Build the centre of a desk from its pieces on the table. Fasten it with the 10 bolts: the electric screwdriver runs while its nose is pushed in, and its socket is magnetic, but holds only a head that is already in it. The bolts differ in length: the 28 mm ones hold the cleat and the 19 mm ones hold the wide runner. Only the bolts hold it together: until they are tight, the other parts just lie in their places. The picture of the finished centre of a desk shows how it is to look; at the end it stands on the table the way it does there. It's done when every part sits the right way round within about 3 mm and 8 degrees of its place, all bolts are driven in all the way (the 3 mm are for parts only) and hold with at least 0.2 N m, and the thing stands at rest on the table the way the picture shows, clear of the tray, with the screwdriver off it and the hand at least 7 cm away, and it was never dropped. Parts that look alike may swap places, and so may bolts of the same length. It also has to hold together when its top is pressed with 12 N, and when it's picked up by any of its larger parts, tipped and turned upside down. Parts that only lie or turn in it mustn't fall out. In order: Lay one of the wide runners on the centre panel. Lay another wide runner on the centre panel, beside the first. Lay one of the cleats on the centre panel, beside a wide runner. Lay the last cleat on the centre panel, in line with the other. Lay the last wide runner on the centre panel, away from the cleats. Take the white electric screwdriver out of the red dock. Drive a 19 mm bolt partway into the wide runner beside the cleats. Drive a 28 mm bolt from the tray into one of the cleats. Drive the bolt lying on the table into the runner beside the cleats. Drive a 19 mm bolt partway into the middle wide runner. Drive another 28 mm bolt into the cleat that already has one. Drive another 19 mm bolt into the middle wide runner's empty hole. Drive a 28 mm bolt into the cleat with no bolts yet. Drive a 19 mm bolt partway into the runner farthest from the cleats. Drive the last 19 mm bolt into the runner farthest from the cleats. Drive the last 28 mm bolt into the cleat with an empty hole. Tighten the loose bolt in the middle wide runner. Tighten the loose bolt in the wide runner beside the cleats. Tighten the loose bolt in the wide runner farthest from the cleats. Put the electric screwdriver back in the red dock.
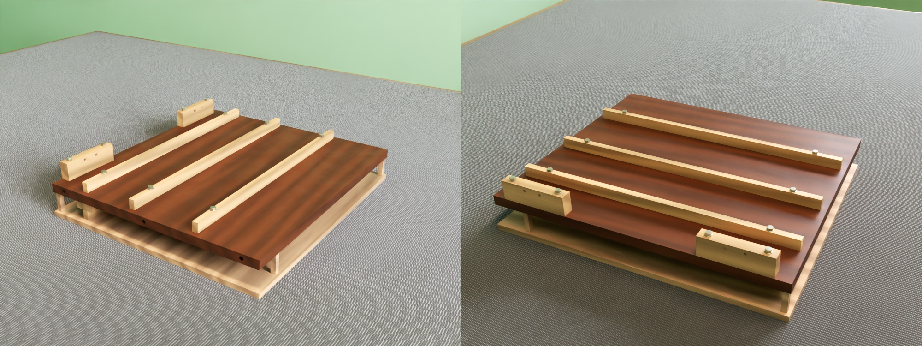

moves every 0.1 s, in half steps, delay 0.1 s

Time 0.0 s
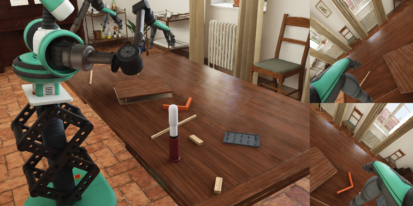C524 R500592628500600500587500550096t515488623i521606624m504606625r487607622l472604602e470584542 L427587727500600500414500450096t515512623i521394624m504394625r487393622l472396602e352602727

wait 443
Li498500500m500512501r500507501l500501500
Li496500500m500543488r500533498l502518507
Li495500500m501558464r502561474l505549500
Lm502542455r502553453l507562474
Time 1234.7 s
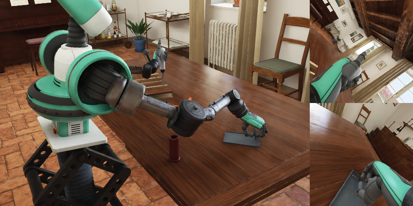C524 R597674534505600499598495478003t518534606i518560608m506543574r490540566l479539559e519615472 L515612680591477533537511408000t569406579i521466576m505472565r490473561l474470567e402615624

hold
hold
hold
hold
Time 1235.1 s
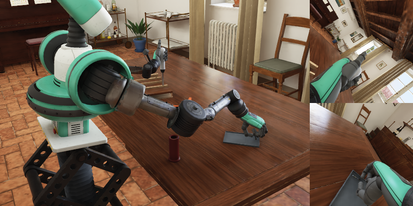C524 R597674534505600499598495478003t518534606i518560608m506543574r490540566l479539559e519615472 L516612680591477533536511408000t569406579i521466576m505472565r490473561l474470567e402615624

hold
hold
hold
hold
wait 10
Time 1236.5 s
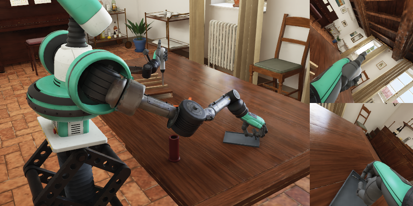C524 R597674534505600499598495478003t518534606i518560608m506543574r490540566l479539559e519615472 L516612680592477533536511408000t569406579i521466576m505472565r490473561l474470567e402615624

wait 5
R503502503
R506502508
R507504511
R505508510 L499514502
R504510506
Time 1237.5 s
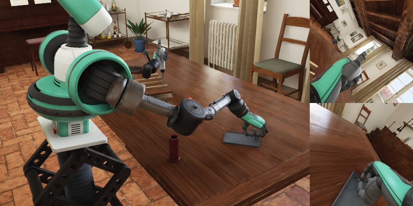C524 R598675536505600499598495478003t518534606i518560608m506543574r490540566l479539559e519615475 L516612680592477533536511408000t569406579i521466576m505472565r490473561l474470567e402615624

R503512503
R501512503
R501512503
R501510503
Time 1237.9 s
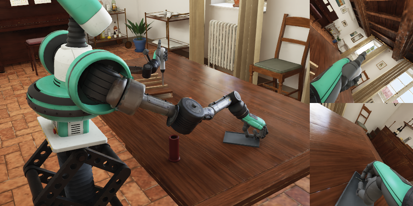C524 R599677536505600499598495478002t518534606i518560608m506543574r490540566l479539559e519615476 L516612680592477533536511408000t569406579i521466576m505472565r490473561l474470567e402615624

R499500502i500500501
hold
hold
hold
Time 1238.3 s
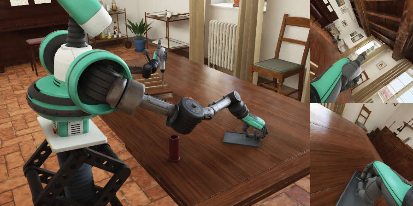C524 R599677536505600499598495478002t518534606i518559608m506543574r490540566l479539559e519615476 L515612680591477533536511408000t569406579i521466576m505472565r490473561l474470567e402615624

Rt500501500
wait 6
Ri499500500
hold
R499502502500504500500
R495502502500510500500
R492502504500516500500
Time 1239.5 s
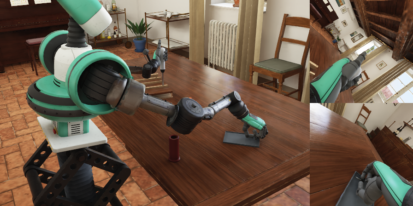C524 R598677536505600499597495477001t518535606i518559608m506543574r490540566l479539559e519615477 L515612680592477533536511408000t569406579i521466576m505472565r490473561l474470567e402615624

R492502506500518500500
R492502506500518500500
R492502504500518500500
R494502506500518500500
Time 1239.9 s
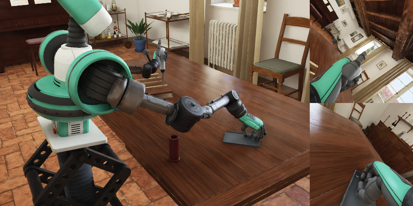C524 R597678537505600499594495466001t518535606i518559608m506543574r490540566l479539559e518615480 L516612680592477533536511408000t569406579i521466576m505472565r490473561l474470567e402615624

R494502506500518500500
R494502506500518500500
R494504504499518502500i500500499
R494504506499518502500i500500499
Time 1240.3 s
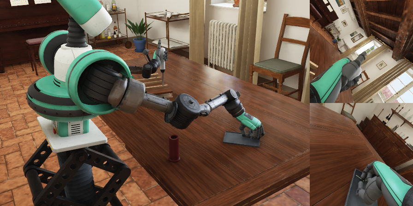C524 R595678538505600499588495454001t518535606i518559608m506543574r490540566l479539559e517615485 L515612680592477533536511408000t569406579i521466576m505472565r490473561l474470567e402615624

R491502507498518499500i500500501
R494502506498514499500t500498501i500500501
R497502503500508500500
hold
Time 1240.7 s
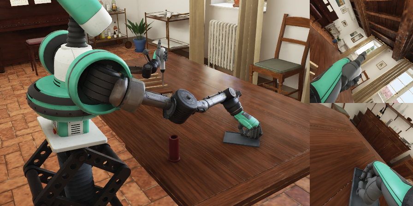C524 R594678539505600498582495443001t518536606i518559608m506543574r490540566l479539559e515613491 L515612680592477533536511408000t569406579i521466576m505472565r490473561l474470567e402615624

Rt500498501
hold
Re485518512
hold
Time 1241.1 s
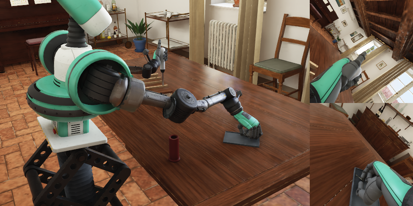C524 R593678539504600498581495442002t518535606i518559608m506543574r490540566l479539559e515613492 L515612680592477533536511408000t569406579i521466576m505472565r490473561l474470567e402615624

hold
Rt499499501
hold
hold
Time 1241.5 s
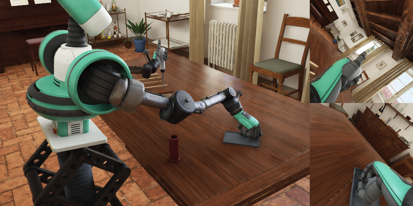C524 R593678539504600498581495442002t518534606i518559608m506543574r490540566l479539559e513615493 L515612680591477533536511408000t569406579i521466576m505472565r490473561l474470567e402615624

Rt499500502
R500502500
R500496500
R499492497497498501500
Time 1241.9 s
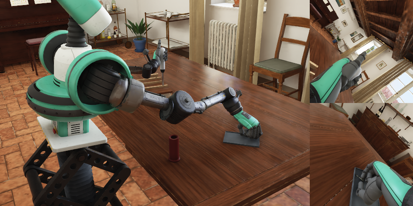C524 R593678539504600498581495442001t517535607i518559608m506543574r490540566l479539559e513615493 L515612680591477533536511408000t569406579i521466576m505472565r490473561l474470567e402615624

R497488497497496501500t500499500
R495486496498496499500t501500499
hold
hold
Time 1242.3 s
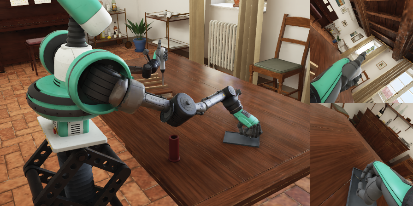C524 R593676538504600497582495444002t517534607i518559608m506543574r490540566l479539559e514616490 L516612680592477533536511408000t569406579i521466576m505472565r490473561l474470567e402615624

hold
hold
hold
hold
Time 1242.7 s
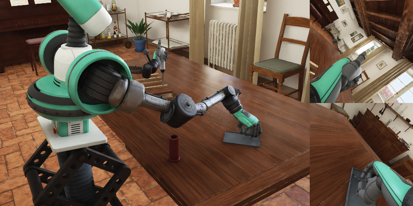C524 R593675538504600497583495444002t518534607i518559608m506543574r490540566l479539559e514617489 L516612680592477533536511408000t569406579i521466576m505472565r490473561l474470567e402615624

hold
hold
hold
hold
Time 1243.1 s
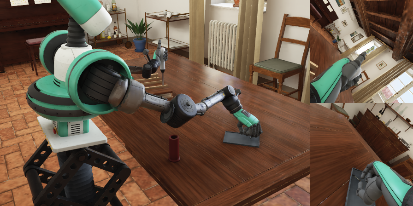C524 R593675538504600497583495444002t518534607i518559608m506543574r490540566l479539559e514617489 L516612680592477533536511408000t569406579i521466576m505472565r490473561l474470567e402615624

hold
hold
hold
hold
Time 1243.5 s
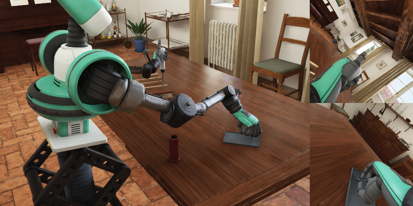C524 R593675538504600497583495444002t518534607i518559608m506543574r490540566l479539559e514617489 L516612680592477533536511408000t569406579i521466576m505472565r490473561l474470567e402615624

hold
hold
hold
hold
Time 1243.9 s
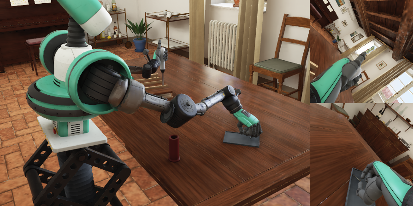C524 R593675538504600497583495444002t518534607i518559608m506543574r490540566l479539559e514617489 L516612680592477533536511408000t569406579i521466576m505472565r490473561l474470567e402615624

hold
hold
hold
hold
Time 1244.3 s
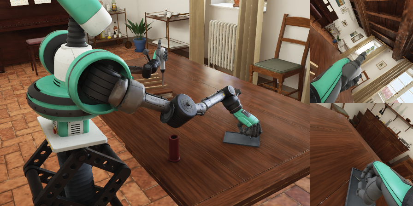C524 R593675538504600497583495444002t518534607i518559608m506543574r490540566l479539559e514617489 L516612680592477533536511408000t569406579i521466576m505472565r490473561l474470567e402615624

hold
hold
hold
R501500503500498500500
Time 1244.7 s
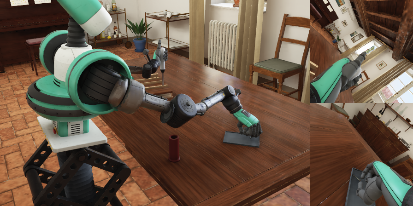C524 R593675538504600497583495444002t518534607i518559608m506543574r490540566l479539559e514617489 L516612680592477533536511408000t569406579i521466576m505472565r490473561l474470567e402615624

R505502504500496500500
R507504505500494500500
R509504505500492500500
R509506505500490500500
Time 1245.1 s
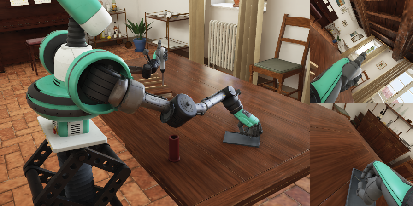C524 R593676538505600497584495446002t518534607i518559608m506543574r490540566l479539559e514616489 L516612680592477533536511408000t569406579i521466576m505472565r490473561l474470567e402615624

R508508503
R502512501
R499510502
R499508502
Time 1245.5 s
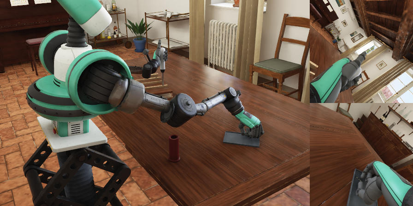C524 R595677538505600497586495450002t518534607i518559608m506543574r490540566l479539559e514616490 L516612680592477533536511408000t569406579i521466576m505472565r490473561l474470567e402615624

R499504502
hold
hold
Rt500499500
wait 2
R502506501
hold
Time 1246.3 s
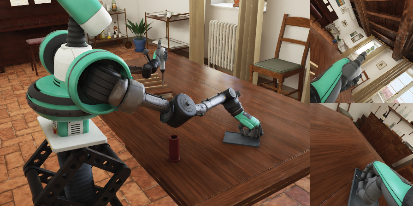C524 R594678539505600498586495450001t518535606i518559608m506543574r490540566l479539559e514617490 L515612680592477533536511408000t569406579i521466576m505472565r490473561l474470567e402615624

R501500503
R500500500
Rt499499501
Rt500500501
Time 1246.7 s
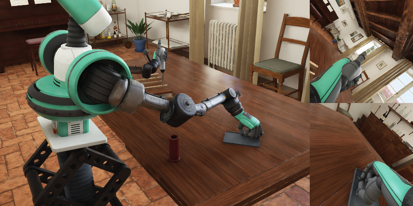C524 R594678539505600498586495450002t518534606i518559608m506543574r490540566l479539559e514617490 L516612680592477533536511408000t569406579i521466576m505472565r490473561l474470567e402615624

hold
R501502503t500500501
hold
hold
hold
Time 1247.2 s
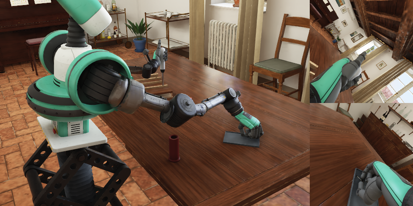C524 R594678538505600498586495450002t517535606i518559608m506543574r490540566l479539559e514617490 L515612680591477533536511408000t569406579i521466576m505472565r490473561l474470567e402615624

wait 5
R500504500
hold
R500506500
Rt500501500i500498500
R502508501t501503498i501496498
Rt501508496i501492496m500500498r500500497l500500498
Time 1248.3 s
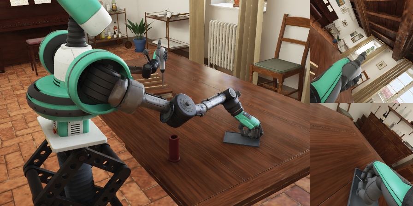C524 R594678538505600498586495450001t517535606i518559608m506543574r490540566l479539559e514617490 L515612680591477533536511408000t569406579i521466576m505472565r490473561l474470567e402615624

Rt501512494i502489494m500500497
Rt501508496i501492496m500500497r500500497l501500497
R499504502t501504499i501496499m500500497r500500497
Rt500499501i500500501m500500497l501501498
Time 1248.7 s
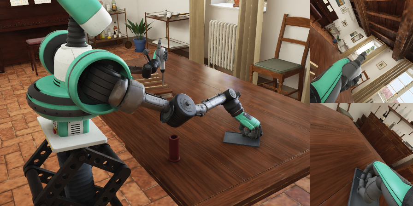C524 R595678538505600498586495450000t518540604i519554605m507543571r490540563l479539557e513617490 L515612680592477533536511408000t569406579i521466576m505472565r490473561l474470567e402615624

R499506502t500497502i500501501m500500497r500500497l500500498
R499508502i500502501m500500497r500501498l500500498
Rt499496502i499503502m500501499r500501499l500500499
Rt500497502i499502502m500500502r500501502l500500502
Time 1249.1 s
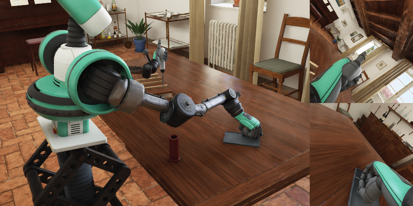C524 R594678538505600498586494450000t518540604i519554606m507543567r490540560l479540554e513617490 L515612680591477533536511408000t569406579i521466576m505472565r490473561l474470567e402615624

Rt500501500i500499500
Rt500502500i500498500m500500501r500500501l500500501
R500508500499500502500t500503500i500497500
Rt500501500i500498500 L500516500
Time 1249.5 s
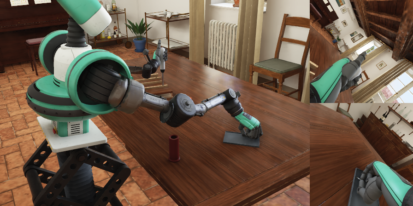C524 R594678538505600498586494450000t518540604i519554606m507543569r490541561l479540556e513617490 L515612680591477533536511408000t569406579i521466576m505472565r490473561l474470567e402615624

Rm500500501
Rr500500501
Rl501500501
Rm500500501
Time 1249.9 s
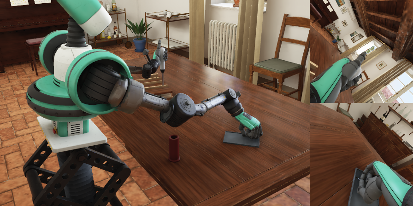C524 R595678538505600498586495450000t518540604i519554606m507543569r490541561l478540556e513616490 L515612680591477533536511408000t569406579i521466576m505472565r490473561l474470567e402615624

hold
hold
Re474524518
hold
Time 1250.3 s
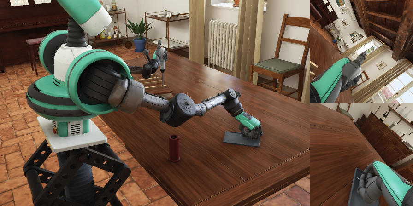C524 R595678538505600498586495450000t518540604i519553606m507543570r490541562l479540556e513616490 L515612680591477533536511408000t569406579i521466576m505472565r490473561l474470567e402615624

Rt500501500
hold
hold
hold
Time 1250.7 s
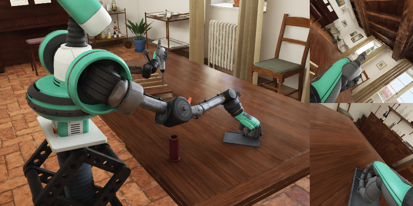C524 R595678539505600498586495450000t518540604i519553606m507543570r490541562l479540556e510619492 L515612680591477533536511408000t569406579i521466576m505472565r490473561l474470567e402615624

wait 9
R500506500 L500514500
R500500500 L500508500
R500492500 L500500500
R502484501 L500486500
R502480501t500502500i500498500 L498476499
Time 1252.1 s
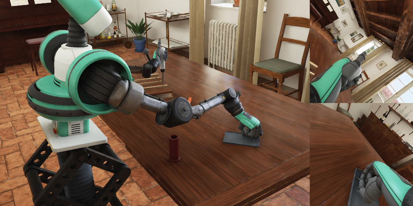C524 R595678538504600497586495450000t518540604i519553606m507543570r490541562l479540556e510620492 L516611680592477533536511407000t569406579i521466576m505472565r490473561l474470567e401615624

R500484500 L498470499
Rt501503499i501497499 L498466499
Rt501504498i501496498m500500499r500500499l500500499 L499484497
R500500500t501505497i501495497
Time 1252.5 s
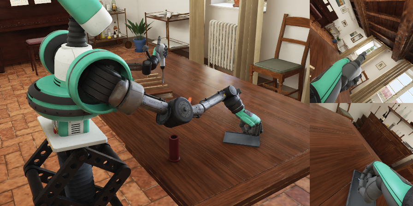C524 R595675538504600497586495450000t518541605i520553607m507543570r490541562l479540556e511619491 L515606680591476533536511407000t569406579i521466576m505472565r489473561l474470566e401613625

Rt501506497 L502498501
Ri501494497m500501499r500500499l500500499
Rt501507496
Rt501508496i501493496m500500499r500501499
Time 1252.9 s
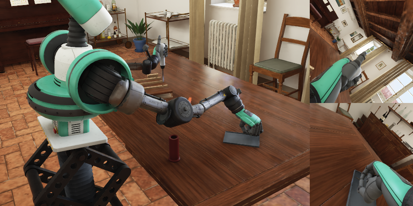C524 R595675539504600497586495450000t518541605i520553607m507544568r490541561l479540555e511619492 L516606680591477533536511407000t569406579i521466576m505472565r489473561l474470566e401613625

Rt501509495i501492495r500501499l500501499
Rm500500499r500501499
Rt501510494i502491494m500500499r500500499
Ri502490494m500500498r500500499l500500499
Rt501511494r500500499
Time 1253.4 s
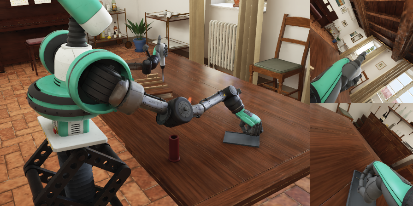C524 R595675539504600497586495450000t518541605i519553607m507544567r490542560l478541554e511619492 L516606680591477533536511407000t569406579i521466576m505472565r489473561l474470566e401613625

Rt501511493i502489493
Rt502512492r500501499
Rt502513492i502488492m500501499l500501499
Rr500501499
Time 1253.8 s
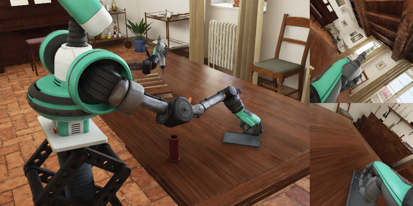C524 R595675539504600497586495450000t518541606i520553607m507544566r490542559l478541553e511619492 L516606680591477533536511407000t569406579i521466576m505472565r489473561l474470566e401613625

Rt502514491i502487491r499500499
Rm500500499l501500499
Rt502515490i503486490r500500499
Rm500500499l500500499
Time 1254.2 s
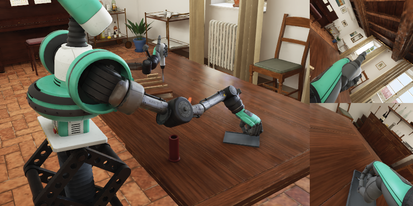C524 R595675539504600497586495450000t518541606i520553607m507545565r490542558l478542552e511619492 L516606680591477533536511407000t569406579i521466576m505472565r489473561l474470566e401613625

Ri503485490m500500499r500501499
hold
hold
Rr500500499
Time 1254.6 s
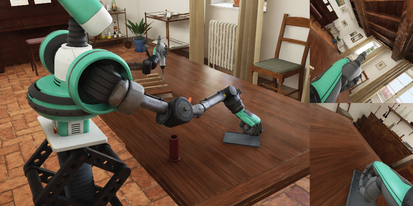C524 R595675539504600497586495450000t518541606i519552608m507545563r490543557l478542551e511619492 L516606680591477533536511407000t569406579i521466576m505472565r489473561l474470566e401613625

hold
hold
Rt503516489i503487490
Rt502516490i503486491
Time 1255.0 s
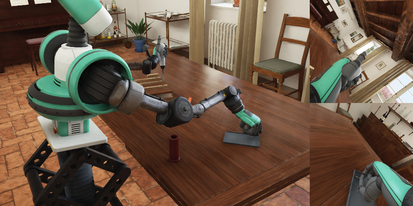C524 R595675539504600497586495450000t518542606i520550606m507545563r490543556l478542551e511619492 L516606680591477533536511407000t569406579i521466576m505472565r489473561l474470566e401613625

Rm500500499
Rt502515490i503487491
Rt501508495i501494496m500500501r500500501
Rt501508496m499500503r500499502l501499502
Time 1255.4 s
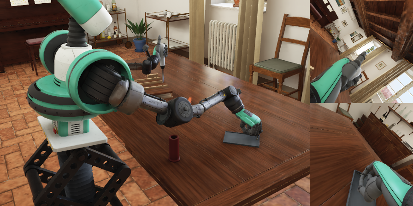C524 R595675539504600497586495450000t518543606i520550607m507545563r490543556l478542551e511619492 L516606680591477533536511407000t569406579i521466576m505472565r489473561l474470566e401613625

Rt501508495m499500504r500499503
Rl501499502
hold
Rm500499501l500500501
Rr500500501
hold
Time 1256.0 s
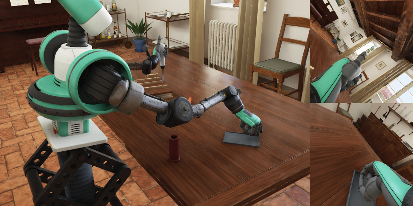C524 R595675539504600497586495450000t518543606i521550607m506544567r490542560l478540554e511619492 L516606680591477533536511407000t569406579i521466576m505472565r489473561l474470566e401613625

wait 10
R500492500
R500498500
hold
hold
